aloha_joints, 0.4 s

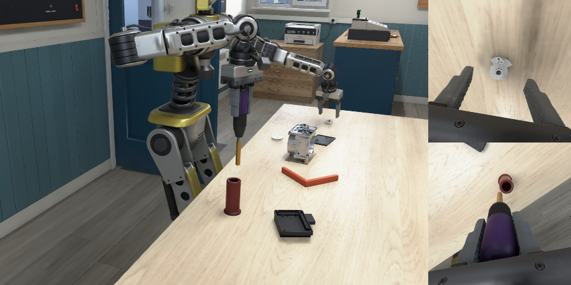R joints 95 95 -82 120 96 -101 -130, 308 -417 1044, 0 0 -100, -41 -91 0, 35. L joints 39 62 -47 69 -127 75 -101, 451 553 815, 7 30 -95, -96 28 2, 70. Torso joints 439. Base. Camera 616 -1488 1338, -31 89 -33, 94 34 3
[0.673, 1.075, -0.825, 1.210, -2.215, 1.309, -1.766, 0.64, 1.653, 1.657, -1.429, 2.095, 1.679, -1.763, -2.271, 0.32, 0.439, 0.000, 0.000, 0.000]

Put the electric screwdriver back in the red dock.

[0.667, 1.070, -0.829, 1.203, -2.221, 1.295, -1.762, 0.64, 1.620, 1.698, -1.448, 2.065, 1.644, -1.720, -2.315, 0.23, 0.439, 0.000, 0.000, 0.000]
